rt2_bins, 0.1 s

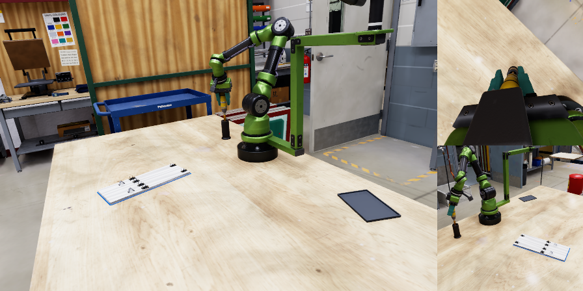R -5 -301 184, -26 -33 -91, -79 61 0, 33. Camera 621 1013 473, -38 -86 -33, -90 43 -8

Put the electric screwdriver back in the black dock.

0 128 128 122 128 128 128 255
